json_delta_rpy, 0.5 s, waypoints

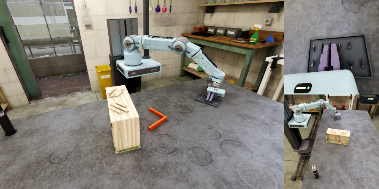R 672 278 17, 44 -71 -55, -85 -53 0, 6. Base. Camera 1268 -449 521, -81 35 -48, 41 91 -2

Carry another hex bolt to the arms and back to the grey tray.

{"arm": {"position": {"x": -25.7, "y": -128.4, "z": 140.5}, "rotation": {"roll": 15.3, "pitch": 9.4, "yaw": -6.7}, "grip": 0.07}}
